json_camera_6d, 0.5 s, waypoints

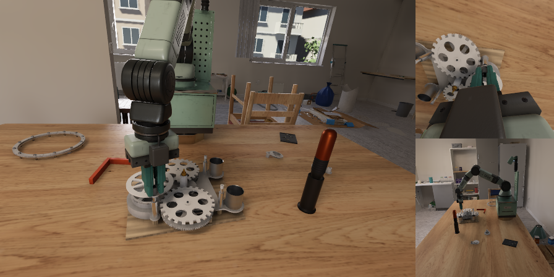R -116 105 457, -7 92 39, -83 16 -53, 13. Camera 1158, 6 -92 -40
{"arm": {"position": [-0.116, 0.105, 0.457], "rotation": [0.549, 0.365, -0.752, -0.833, 0.164, -0.528], "gripper": 0.013}}

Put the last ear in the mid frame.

{"arm": {"position": [-0.115, 0.110, 0.454], "rotation": [0.556, 0.352, -0.753, -0.829, 0.171, -0.533], "gripper": 0.000}}
